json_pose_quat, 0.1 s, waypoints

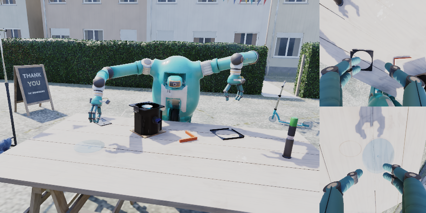R 585 -427 145, 34 0 -94, 94 0 34, 46, tips 0 -32 146, 12 31 147, -12 31 146. L 394 388 296, 0 0 -100, 47 -88 0, 55, tips 0 37 146, 12 -36 146, -12 -36 147. Base. Camera 1785 160 587, -95 -15 -26, -17 99 3
{"right": {"position": [0.585, -0.427, 0.145], "rotation": [0.121, 0.695, 0.698, 0.123], "gripper": 0.046, "thumb": [0.000, -0.032, 0.146], "index": [0.012, 0.031, 0.147], "middle": [-0.012, 0.031, 0.146]}, "left": {"position": [0.394, 0.388, 0.296], "rotation": [0.002, -0.971, -0.241, 0.002], "gripper": 0.055, "thumb": [0.000, 0.037, 0.146], "index": [0.012, -0.036, 0.146], "middle": [-0.012, -0.036, 0.147]}, "base": [0.000, 0.000, 0.000]}

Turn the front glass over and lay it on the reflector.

{"right": {"position": [0.589, -0.429, 0.058], "rotation": [0.122, 0.697, 0.696, 0.124], "index": [0.012, 0.031, 0.146]}, "left": {"position": [0.394, 0.389, 0.295], "rotation": [0.000, -0.972, -0.236, 0.003], "gripper": 0.056, "index": [0.012, -0.037, 0.146]}}
